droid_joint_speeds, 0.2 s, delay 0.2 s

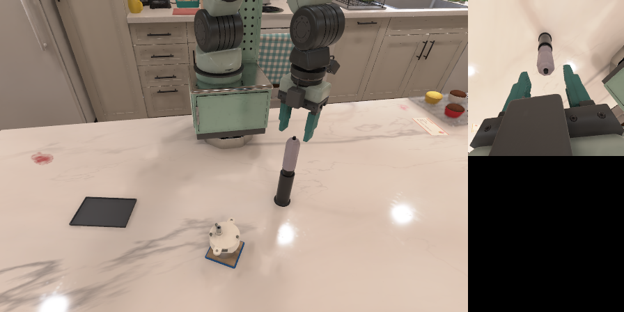R joints -19 20 1 123 -1 37 71, 361 100 249, 0 0 -100, -77 -63 0, 55. Camera 847 -150 596, -76 16 -63, 19 98 2

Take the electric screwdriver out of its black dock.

[0.00, 0.09, 0.00, 0.03, 0.00, -0.12, 0.00, 0.42]
